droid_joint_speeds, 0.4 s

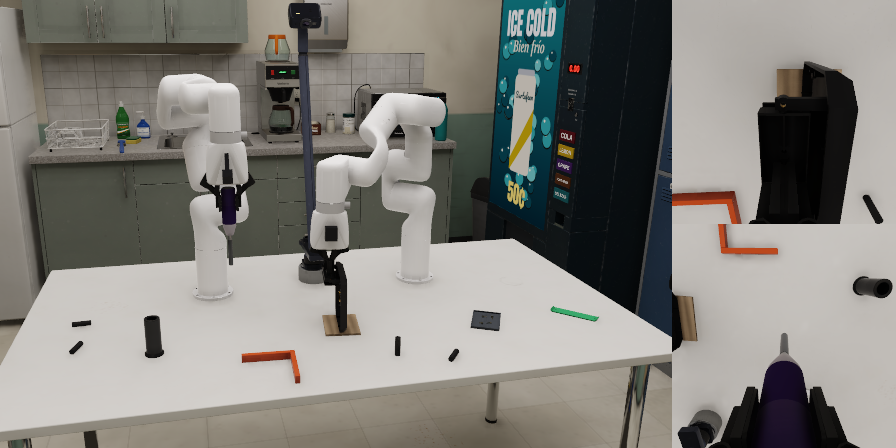R joints 15 -29 -5 120 -2 89 13, 380 -289 377, 0 0 -100, -5 -100 0, 35. L joints 45 3 4 122 1 55 -139, 366 -27 184, -1 -2 -100, 13 99 -2, 0. Camera 1999 -380 785, -94 21 -28, 22 98 0

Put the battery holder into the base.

[0.00, 0.00, 0.00, 0.00, 0.00, 0.00, 0.00, 1.00, 0.00, 0.01, 0.00, 0.01, 0.00, -0.02, 0.00, 1.00]
